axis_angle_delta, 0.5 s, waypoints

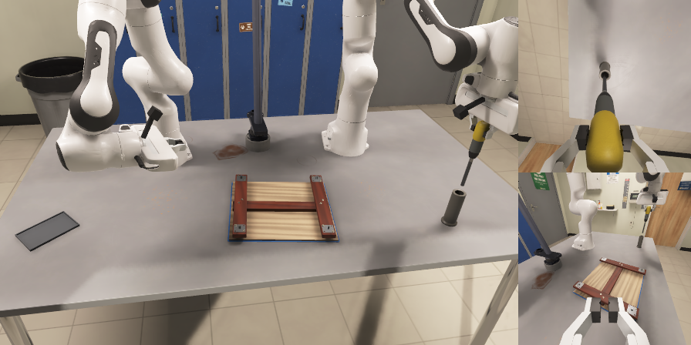R 471 -291 1050, -33 93 -14, 94 33 0, 8. L 552 519 1086, 0 1 -100, -99 -17 0, 34. Camera 1417 -241 1576, -82 14 -55, 16 99 2

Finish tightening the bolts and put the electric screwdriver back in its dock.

right position: 0.0 0.0 0.0; rotation: -0.63 0.76 -0.16 0.3; gripper: 0.9
left position: -0.1 0.2 -8.4; gripper: 0.0
